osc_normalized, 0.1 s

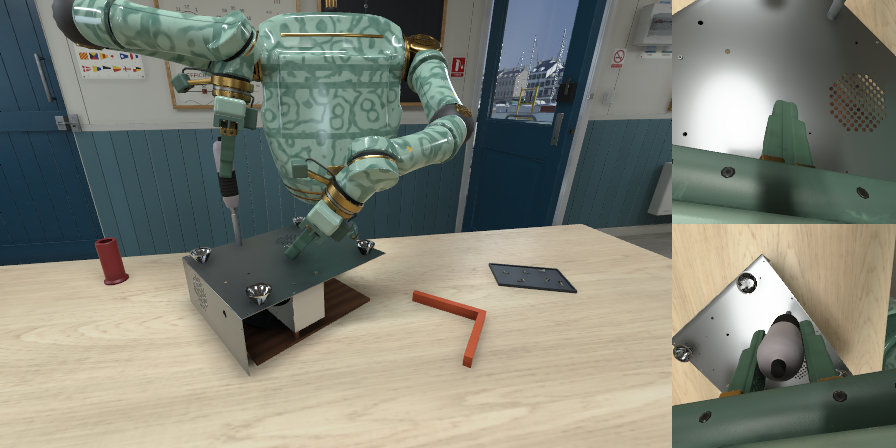R 383 -240 259, 5 -19 -98, -99 -14 -2, 31. L 463 -127 121, -22 -62 -76, -94 35 -1, 0. Base. Camera 980 -120 364, -93 13 -35, 14 99 -1

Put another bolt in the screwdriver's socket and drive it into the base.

[0.000, 0.000, 0.000, 0.000, 0.000, 0.000, 0.62, 0.000, 0.000, 0.000, 0.000, 0.000, 0.000, 1.00, 0.000, 0.000, 0.000]
